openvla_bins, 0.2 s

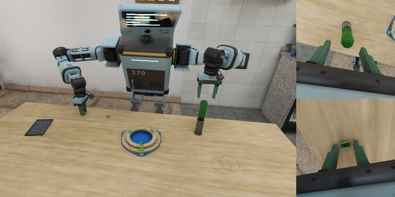R -423 88 1164, -2 88 48, -12 47 -87, 34. L 300 -15 916, -2 88 47, -100 -5 4, 66. Base. Camera 656, 2 -88 -47

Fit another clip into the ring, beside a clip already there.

128 130 129 128 128 128 79 128 128 128 128 128 128 154 128 128 128
